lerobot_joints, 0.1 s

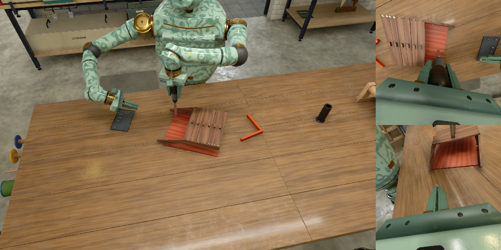R joints 61 65 -61 93 -70 87 -112, 462 -245 93, -15 86 -49, 99 14 -6, 2. L joints 113 4 -82 76 143 -127 -77, 517 -27 258, 0 0 -100, -26 -97 0, 34. Torso joints 228. Base. Camera 1370 120 1068, -64 -6 -77, -10 99 0
{"right_j1.pos": 60.5, "right_j2.pos": 65.1, "right_j3.pos": -60.9, "right_j4.pos": 92.5, "right_j5.pos": -70.5, "right_j6.pos": 86.6, "right_j7.pos": -112.3, "right_grip.pos": 2, "left_j1.pos": 113.4, "left_j2.pos": 3.9, "left_j3.pos": -81.7, "left_j4.pos": 75.6, "left_j5.pos": 142.8, "left_j6.pos": -126.8, "left_j7.pos": -76.8, "left_grip.pos": 31, "t1.pos": 228.4, "forward.pos": 0.0, "left.pos": 0.0, "turn_left.pos": 0.0}

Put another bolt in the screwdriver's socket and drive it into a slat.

{"right_j1.pos": 52.1, "right_j2.pos": 61.9, "right_j3.pos": -57.9, "right_j4.pos": 90.1, "right_j5.pos": -58.7, "right_j6.pos": 86.0, "right_j7.pos": -123.2, "right_grip.pos": 4, "left_j1.pos": 115.7, "left_j2.pos": -0.1, "left_j3.pos": -83.6, "left_j4.pos": 76.8, "left_j5.pos": 143.3, "left_j6.pos": -122.4, "left_j7.pos": -67.2, "left_grip.pos": 0, "t1.pos": 228.4, "forward.pos": 0.0, "left.pos": -0.1, "turn_left.pos": 0.0}
